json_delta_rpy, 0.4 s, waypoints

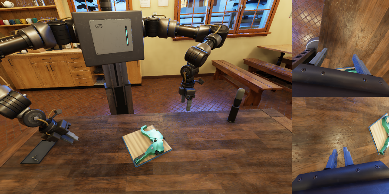R 370 -301 82, -10 45 -89, 19 88 43, 20. L 389 335 142, 0 0 -100, 97 -26 0, 80. Base. Camera 938 -85 572, -83 26 -49, 33 94 -5

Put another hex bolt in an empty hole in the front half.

{"right": {"position": {"x": -20.9, "y": -139.9, "z": -1.8}, "rotation": {"roll": -9.9, "pitch": 20.6, "yaw": -17.7}}, "left": {"position": {"x": 0.0, "y": 0.2, "z": 0.2}}, "base": {"forward": -0.1, "left": 0.0, "turn_left": 0.0}}
